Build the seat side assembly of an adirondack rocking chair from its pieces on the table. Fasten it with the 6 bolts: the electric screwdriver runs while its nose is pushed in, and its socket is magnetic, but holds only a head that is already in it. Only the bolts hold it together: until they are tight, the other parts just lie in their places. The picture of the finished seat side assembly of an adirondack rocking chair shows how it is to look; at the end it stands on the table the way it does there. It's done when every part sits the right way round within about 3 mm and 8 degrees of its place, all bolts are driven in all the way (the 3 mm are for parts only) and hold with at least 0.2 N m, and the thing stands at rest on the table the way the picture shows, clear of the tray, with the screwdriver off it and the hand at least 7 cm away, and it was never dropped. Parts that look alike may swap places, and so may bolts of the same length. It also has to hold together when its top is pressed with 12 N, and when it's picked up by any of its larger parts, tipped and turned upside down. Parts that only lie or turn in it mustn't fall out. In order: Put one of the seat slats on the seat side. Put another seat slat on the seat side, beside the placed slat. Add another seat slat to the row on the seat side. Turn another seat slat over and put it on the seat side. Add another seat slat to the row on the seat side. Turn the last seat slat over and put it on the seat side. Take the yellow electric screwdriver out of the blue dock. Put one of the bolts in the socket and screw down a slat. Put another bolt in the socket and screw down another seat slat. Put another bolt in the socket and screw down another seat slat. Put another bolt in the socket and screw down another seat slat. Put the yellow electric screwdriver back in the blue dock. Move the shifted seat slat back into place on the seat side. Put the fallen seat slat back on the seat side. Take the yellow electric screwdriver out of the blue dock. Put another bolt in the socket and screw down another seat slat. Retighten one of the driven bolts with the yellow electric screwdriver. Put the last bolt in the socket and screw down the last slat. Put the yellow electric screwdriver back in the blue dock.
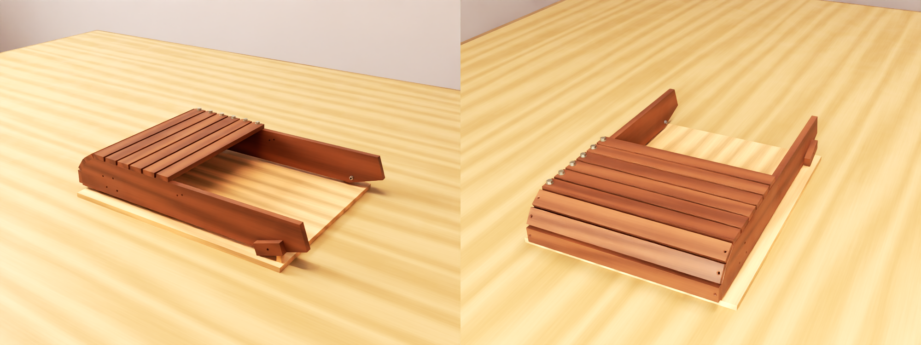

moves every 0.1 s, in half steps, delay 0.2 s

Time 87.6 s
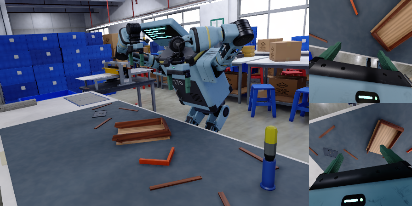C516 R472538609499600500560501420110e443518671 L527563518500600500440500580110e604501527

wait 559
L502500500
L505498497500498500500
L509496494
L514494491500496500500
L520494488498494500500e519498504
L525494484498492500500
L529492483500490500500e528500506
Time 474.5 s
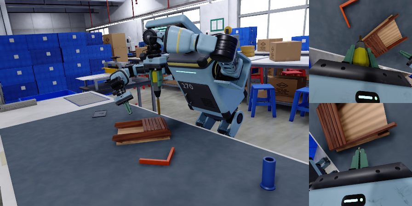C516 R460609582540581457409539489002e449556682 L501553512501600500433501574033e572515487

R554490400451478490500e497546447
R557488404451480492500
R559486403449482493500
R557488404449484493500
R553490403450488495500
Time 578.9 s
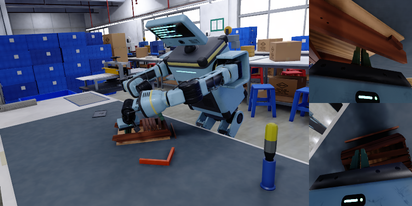C516 R506615564544590501501500400005e452570634 L455627544481587547407500463005e539563506

hold
hold
hold
hold
hold
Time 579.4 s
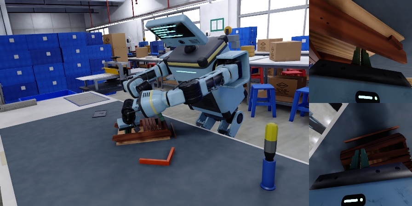C516 R507615564544590501501501400005e452570634 L455627544481586547407500463005e539563506

hold
hold
hold
R496502501
R496502501500498500500
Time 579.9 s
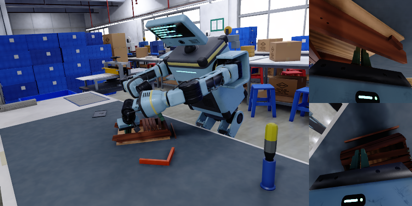C516 R507615564544590501501500400005e452570634 L455627544481586547407500463005e539563506

R496502501
R496502501500496500500
R494502501500496500500
R492500500500496500500
R492500500500496500500
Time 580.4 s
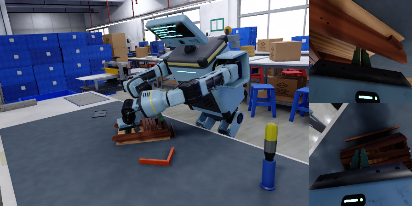C516 R506615564543590502503500400005e452570635 L455627544481586547407500463005e539563506

R492500500500496500500
R489502498500496500500
R489502498500496500500
R487502499
R487502499500498502500
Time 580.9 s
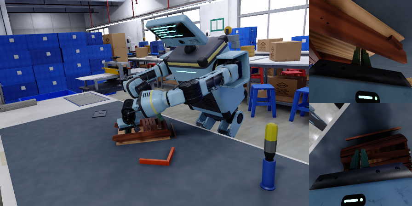C516 R505615565544590503507500400005e452570634 L455627544481586547407500463005e539563506

hold
hold
hold
hold
hold
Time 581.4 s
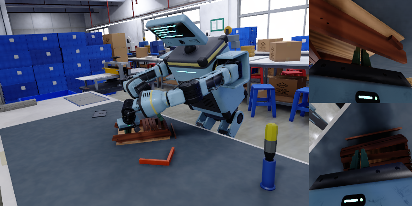C516 R505615565544590504509501400005e452570634 L455627544481586547407500463005e539563506

hold
hold
hold
hold
hold
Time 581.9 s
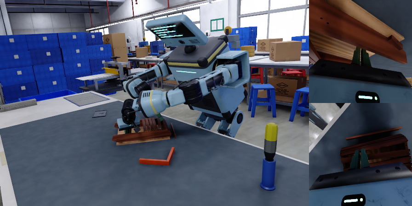C516 R505615565544590504509501400005e452570634 L455627544481586547407500463005e539563506

hold
hold
hold
hold
hold
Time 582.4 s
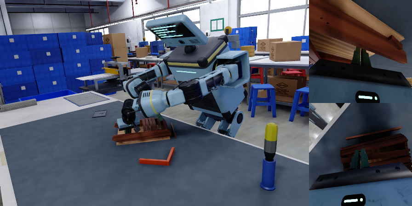C516 R505615565544590504509501400005e452570634 L455627544481586547407500463005e539563506

hold
hold
hold
hold
hold
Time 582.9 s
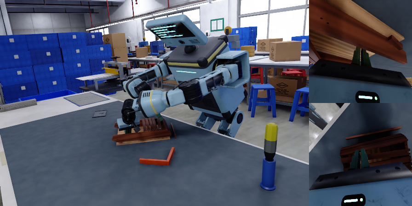C516 R505615565544590504509501400005e452570634 L455627544481586547407500463005e539563506

hold
hold
hold
hold
hold
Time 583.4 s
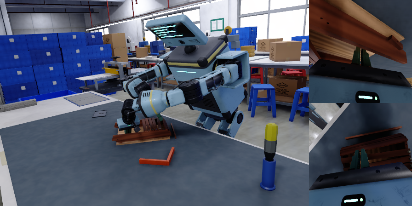C516 R505615565544590504509501400005e452570634 L455627544481586547407500463005e539563506

hold
hold
hold
hold
hold
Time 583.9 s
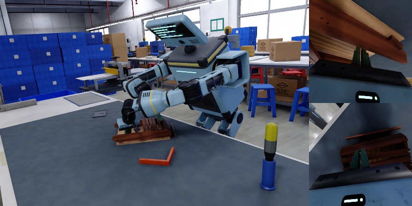C516 R505615565544590504509501400005e452570634 L455627544481586547407500463005e539563506

hold
hold
hold
hold
hold
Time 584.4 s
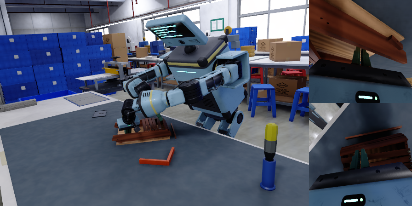C516 R504615565544590504509501400005e452570634 L455627544481586547407500463005e539563506

hold
hold
hold
hold
hold
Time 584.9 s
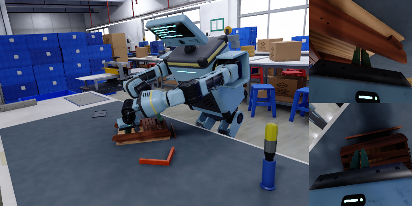C516 R504615565544590504509501400005e452570634 L455627544481586547407500463005e539563506

hold
hold
hold
hold
hold
